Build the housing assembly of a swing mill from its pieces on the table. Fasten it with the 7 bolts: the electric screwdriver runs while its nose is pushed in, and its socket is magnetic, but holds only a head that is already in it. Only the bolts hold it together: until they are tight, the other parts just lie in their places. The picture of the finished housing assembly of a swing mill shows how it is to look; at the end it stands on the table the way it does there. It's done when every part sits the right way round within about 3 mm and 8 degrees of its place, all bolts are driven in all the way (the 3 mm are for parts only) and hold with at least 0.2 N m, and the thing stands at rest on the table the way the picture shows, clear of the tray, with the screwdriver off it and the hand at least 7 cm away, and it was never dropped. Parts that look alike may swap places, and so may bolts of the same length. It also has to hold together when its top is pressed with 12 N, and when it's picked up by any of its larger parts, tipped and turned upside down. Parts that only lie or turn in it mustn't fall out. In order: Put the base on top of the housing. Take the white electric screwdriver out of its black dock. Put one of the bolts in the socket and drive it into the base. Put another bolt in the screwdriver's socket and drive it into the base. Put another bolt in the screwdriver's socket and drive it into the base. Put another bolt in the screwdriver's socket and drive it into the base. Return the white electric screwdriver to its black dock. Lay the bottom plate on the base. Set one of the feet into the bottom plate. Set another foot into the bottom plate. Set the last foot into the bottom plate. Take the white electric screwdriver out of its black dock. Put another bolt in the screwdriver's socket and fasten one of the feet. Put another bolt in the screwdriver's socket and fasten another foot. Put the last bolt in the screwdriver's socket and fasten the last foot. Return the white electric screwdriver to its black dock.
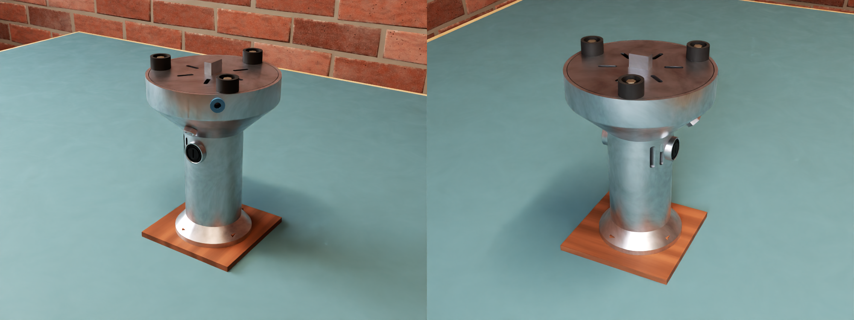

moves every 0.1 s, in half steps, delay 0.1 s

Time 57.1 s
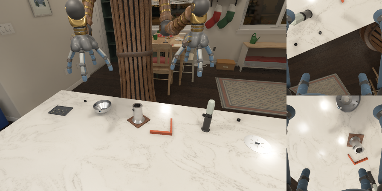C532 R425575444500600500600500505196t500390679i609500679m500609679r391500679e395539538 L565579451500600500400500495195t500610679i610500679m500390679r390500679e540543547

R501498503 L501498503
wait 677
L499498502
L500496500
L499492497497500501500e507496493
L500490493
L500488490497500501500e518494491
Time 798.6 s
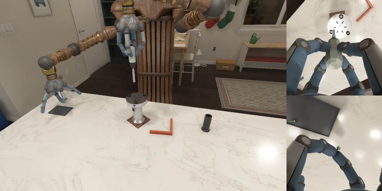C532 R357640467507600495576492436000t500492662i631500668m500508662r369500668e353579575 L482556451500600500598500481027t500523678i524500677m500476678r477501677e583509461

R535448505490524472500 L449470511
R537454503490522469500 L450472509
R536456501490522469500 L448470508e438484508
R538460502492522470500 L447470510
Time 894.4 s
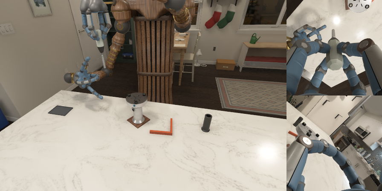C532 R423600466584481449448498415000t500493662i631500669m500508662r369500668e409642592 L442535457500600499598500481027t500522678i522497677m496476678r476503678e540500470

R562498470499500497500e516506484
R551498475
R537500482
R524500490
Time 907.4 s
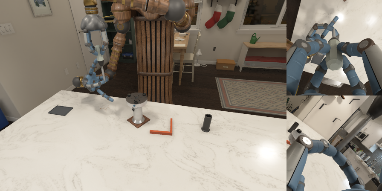C532 R438600458583477449448500415000t500493662i631500669m500508663r369500668e416645588 L438555459499600497583499444027t500522678i522498677m496476678r476502678e539511467

L504492501
L504490501
L504488501
hold
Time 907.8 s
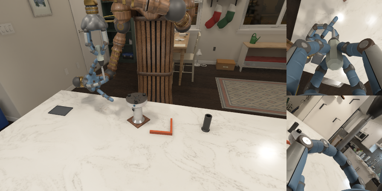C532 R438600458583477449448500415000t500493663i631500669m501508663r369500668e416645588 L438555458499600497583499444027t500522678i522498677m496476678r476502678e540511466

Rm499498499
hold
hold
hold
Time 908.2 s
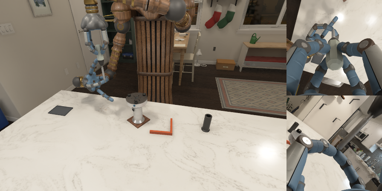C532 R438600458583477449448500415000t500493663i631500669m501509663r369500668e416645588 L438554458499600497583499444027t500522678i522498677m496476678r476502678e540510466

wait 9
Rm499497498
hold
Li471502482
hold
hold
hold
hold
hold
hold
Rm499497498
hold
hold
hold
L503494502
Rt500502498 L502488504
L501478506
L499474504
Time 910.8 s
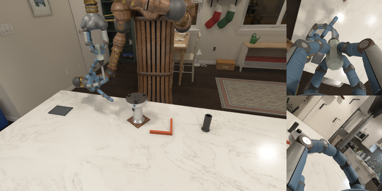C532 R438600458583477449448500415000t500492663i631500669m500509663r369500668e416645588 L438553458499600497583499444027t500522678i522498677m496476678r476502678e540510467

L496478502
R502500501t500501500m500498498 L497486501
hold
R503498502
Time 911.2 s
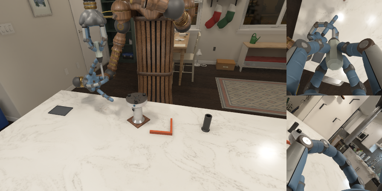C532 R438600458583477449448500415000t500493662i631500669m500508662r369500668e416645587 L437550459499600497583499444027t500522678i522498677m496476678r476502678e538509468

Rt500501499 Lr532499480
hold
hold
hold
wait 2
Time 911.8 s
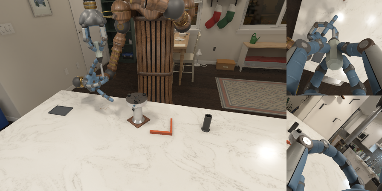C532 R438600458583477449448500415000t500494662i631500669m500508662r369500668e416645587 L437550458499600497583499444027t500522678i522498677m496476678r476502678e538508468

hold
hold
hold
hold
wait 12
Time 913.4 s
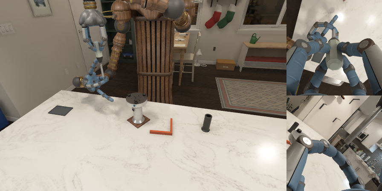C532 R438600458583477449448500415000t500494662i631500669m500508662r369500668e416645587 L437550458499600497583499444027t500522678i522498677m496476678r476502678e538508468

hold
hold
Lr532500480
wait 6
Lr532499480
hold
hold
Li471501481
hold
hold
hold
hold
hold
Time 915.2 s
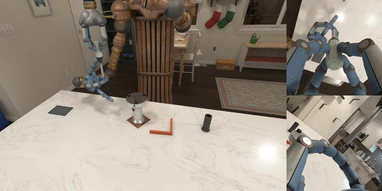C532 R438600458583477449448500415000t500494662i631500669m500508662r369500668e416645587 L437550458499600497583499444027t500522678i522498677m496476678r476502678e538508468

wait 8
Ri501500499r499500500
Rt500498500i506500496m500501499r494500496
Rt500494501i512500491m500505501r489500492
Rt500493501i513500490m500506501r487500490
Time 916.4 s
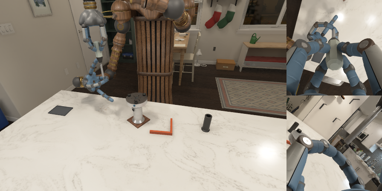C532 R438600458583477449448500415000t500493662i633500668m500508662r367500668e416645587 L437550458499600497583499444027t500522678i522498677m496476678r476502678e538508468

hold
hold
Rt500499500 L503490502
L503480502e495488507
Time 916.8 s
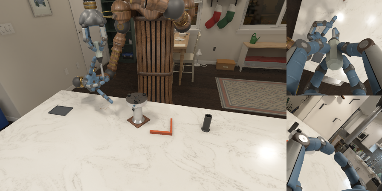C532 R438600458583477449448500415008t500486663i645500658m500513663r355500658e416645587 L437550458499600497583499444027t500522678i522498677m496476678r476502678e538508468

L511474498500498500500
L529478486500494500500
L553490473500490500500
L571508464502486501500e564508478
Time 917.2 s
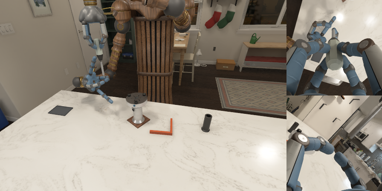C532 R438600458583477449448500415009t500486663i645500658m500514663r354500658e416645587 L440546457499600497584499446027t500522678i522497677m496476678r476502678e540506468

R503498502 L582522459502482501500i471502482
R499498504502496504500 L583528458500482500500
R495500507503490509500 L580526458500482500500e571518481
R490504508506486516500 L578524457500482500500i471502481
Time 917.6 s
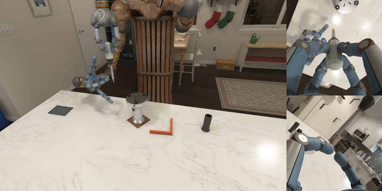C532 R438601458584478450449500414009t500486663i645500658m500514663r354500658e414644587 L456551448499600497590500456027t500522678i522498677m496476678r476502678e556509463

R487506508508484520500 L578526454500482500500e567518488
R487504508511480522500 L577530456501482498500
R489502509510480524500 L574532456501484498500e558520494
R490502508508482523500 L568534462500484500500
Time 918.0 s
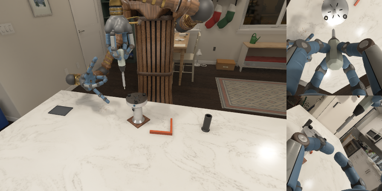C532 R436602460592493460460499408009t500486663i645500658m500514663r354500658e398635585 L472557438499600497595500469027t500522678i522498677m496476678r476502678e572513460

R494502508507484517500 L558536469500486500500
R497500508505488511500e458466483 L539540483500490500500
R497498505503494507500 L520540492500494500500
L508532498498496499500e504516498
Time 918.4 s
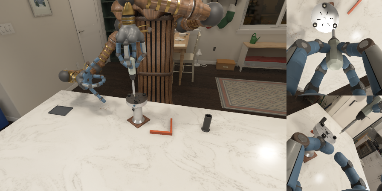C532 R434604461596507471471500404009t500486663i645500658m500514663r354500658e386627580 L484566431499600497598500479027t500522678i522498677m496476678r476502678e583518459

L505518503
R503498502 L505506503
hold
hold
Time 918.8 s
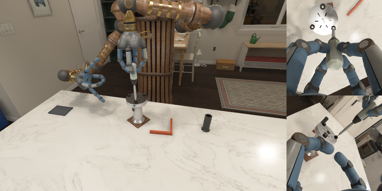C532 R433604462596508472472500404009t500486663i645500658m500514663r354500658e384626580 L485572430500600497598499481027t500522678i522498677m496476678r476502678e584520459

hold
hold
hold
hold
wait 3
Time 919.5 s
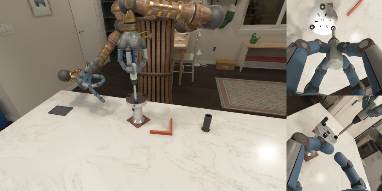C532 R433604461596508472472500404009t500486663i645500658m500514663r354500658e384626580 L485572430500600497598499481027t500522678i522498677m496476678r476502678e584520459

hold
hold
hold
hold
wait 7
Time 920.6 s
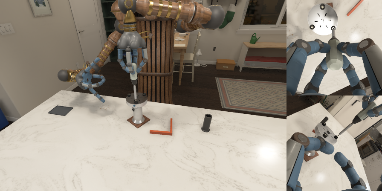C532 R433604461596508472472500404009t500486663i645500658m500514663r354500658e384626580 L485572430500600497598499481027t500522678i522498677m496476678r476502678e584520459

hold
hold
hold
hold
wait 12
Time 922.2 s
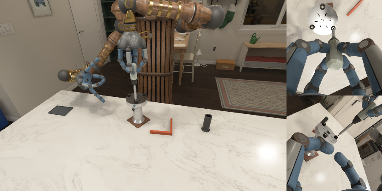C532 R433604461596508472472500404009t500486663i645500658m500514663r354500658e384626580 L485572430500600497598499481027t500522678i522498677m496476678r476502678e584520459

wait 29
L503500502
L503502502
L503504502
L503502502
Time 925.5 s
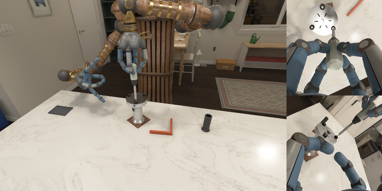C532 R433604461596508472472500404009t500486663i645500658m500514663r354500658e384626580 L485572430500600497598499481027t500522678i522498677m496476678r476502678e584521459

L503500502
hold
hold
hold
hold
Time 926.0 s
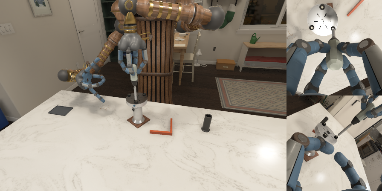C532 R433604461596508472472500404009t500486663i645500658m500514663r354500658e384626580 L485573430500600497598499481027t500522678i522498677m496476678r476502678e584521459

hold
hold
hold
hold
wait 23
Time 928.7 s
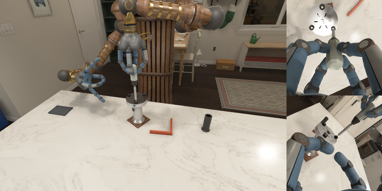C532 R433604461596508472472500404009t500486663i645500658m500514663r354500658e384626580 L485573430500600497598499481027t500522678i522498677m496476678r476502678e584521459

hold
hold
hold
hold
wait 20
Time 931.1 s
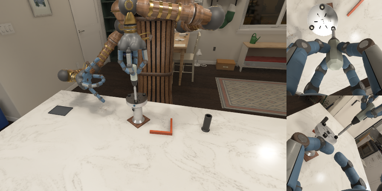C532 R433604461596508472472500404009t500486663i645500658m500514663r354500658e384626580 L485573430500600497598499481027t500522678i522498677m496476678r476502678e584521459

hold
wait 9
L503500502
L503502502
L503502502
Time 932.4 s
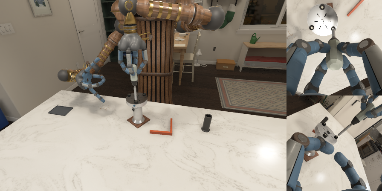C532 R433604461596508472472500404009t500486663i645500658m500514663r354500658e384626580 L485574430500600497598499481027t500522678i522498677m496476678r476502678e584522459

hold
Lr532498480
hold
hold
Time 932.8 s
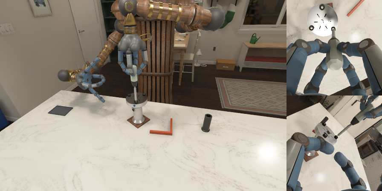C532 R433604461596508472472500404009t500486663i645500658m500514663r354500658e384626580 L485574430500600497598499481027t500522678i522498677m496476678r476502678e585522458

Lr532499480
hold
hold
hold
hold
hold
Lm501532480
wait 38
Li471501481
hold
hold
hold
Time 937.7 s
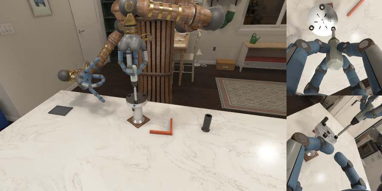C532 R433604461596508472472500404009t500486663i645500658m500514663r354500658e384626580 L485574430500600497598499481027t500522678i522497677m496475678r476502678e585522458

Li471502481
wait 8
L503498502
L504502501
L504504501
L504502501
hold
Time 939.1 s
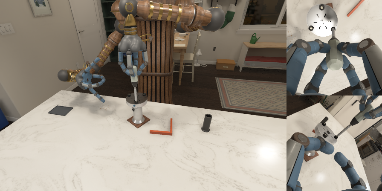C532 R433604461596508472472500404009t500486663i645500658m500514663r354500658e384626580 L485575430500600497598499481027t500522678i522497677m496475678r476502678e585523458

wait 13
Lr532498480
hold
Lm502533480
hold
hold
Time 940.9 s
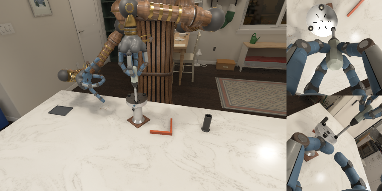C532 R433604461596508472472500404009t500486663i645500658m500514663r354500658e384626580 L485576430500600497598499481027t500522678i522498677m496475678r476502678e585523458

Lm502533479
hold
hold
hold
hold
hold
hold
hold
Lr532499480
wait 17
Lm501533479
hold
hold
hold
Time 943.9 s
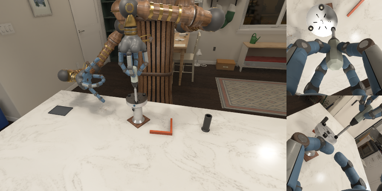C532 R433604461596508472472500404009t500486663i645500658m500514663r354500658e384626580 L485576430500600497598499481027t500522678i522498677m496476678r476502678e585523458

hold
hold
hold
hold
hold
hold
Lm502533479
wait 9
L501498503
L501500503
L501502503
hold
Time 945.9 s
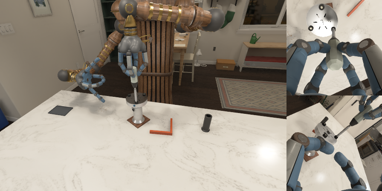C532 R433604461596508472472500404009t500486663i645500658m500514663r354500658e384626580 L485576430500600497598499481027t500522678i522498677m496476678r476502678e585523458

L502498501
hold
L503498502
hold
hold
hold
hold
hold
hold
hold
hold
hold
hold
hold
Li471502482
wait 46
Lm501533479
hold
hold
hold
hold
hold
hold
hold
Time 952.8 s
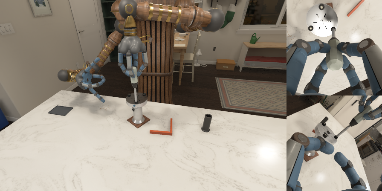C532 R433604461596508472472500404009t500486663i645500658m500514663r354500658e384626580 L485576430500600497598499481027t500522678i522498677m496476678r476502678e584523458

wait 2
Lm502533479
L503500502
L503506502
L502512501
L502516501
L502518501
L504520501
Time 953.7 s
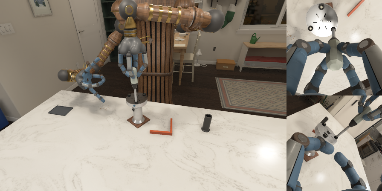C532 R434604462596508472472500404009t500486663i645500658m500514663r354500658e384626580 L485578430500600496598499481027t500522678i522497676m496475678r476502678e584524458

L504524501m504533479r532498479
L504526501
Lm504533480r532498480
L503528499
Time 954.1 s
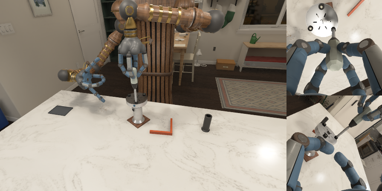C532 R434604462596508472472500404009t500486663i645500658m500514663r354500658e384625580 L485578430500600496598500481027t500522678i522497676m496475678r476502677e585525458

hold
hold
hold
hold
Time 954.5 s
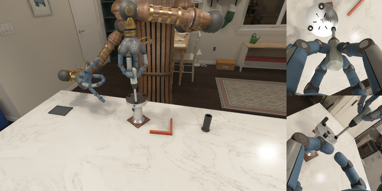C532 R434604462596508472472500404009t500486663i645500658m500514663r354500658e384625580 L485578430500600496598500481027t500522678i522497676m496475678r476502677e584525458

hold
Le480614491
Re499496497 L504528501
hold
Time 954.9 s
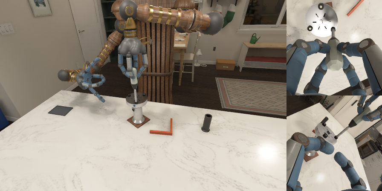C532 R434604462596508472472500404009t500486663i645500658m500514663r354500658e384626580 L485578430499600496598500480027t500522678i522497676m496475678r476502678e583533457

L504526501
L507526505
L503528502
R494498501
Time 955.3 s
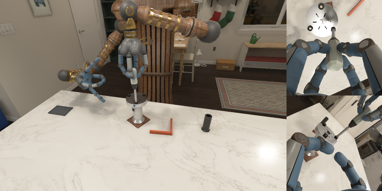C532 R434604462596508472472500404009t500486663i645500658m500514663r354500658e384625580 L485578430499600496598500481027t500522678i522497676m496475678r476502677e582537457

R483500503
R467500506
R448498508 L504528501
R436498512
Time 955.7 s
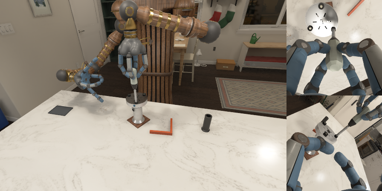C532 R429604462596508472472500404009t500486663i645500658m500514663r354500658e383625580 L485579430499600496598500481027t500522678i522497676m496475678r476502677e582537457

R427500515e473474503
R428502516
R435500513 L503528502
R452498510 L505530503
